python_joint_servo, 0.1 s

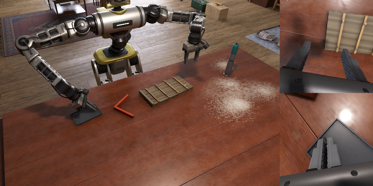R joints 36 86 -70 113 110 -40 -57, 335 -288 21, 16 56 -81, 90 -42 -12, 6. L joints 55 72 -46 121 86 -104 44, 359 319 175, 0 0 -100, 0 -100 0, 60. Torso joints 371. Base. Camera 1241 -427 880, -69 32 -65, 43 90 -1
right.servo_j([0.633, 1.497, -1.222, 1.975, 1.921, -0.701, -0.988])
right.gripper.move(0.006)
left.servo_j([0.961, 1.252, -0.805, 2.107, 1.502, -1.820, 0.775])
left.gripper.move(0.060)
torso.move(0.371)
base.move(0.000, 0.000, 0.000)

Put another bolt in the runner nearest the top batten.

right.servo_j([0.653, 1.506, -1.204, 2.007, 1.912, -0.724, -0.888])
right.gripper.move(0.000)
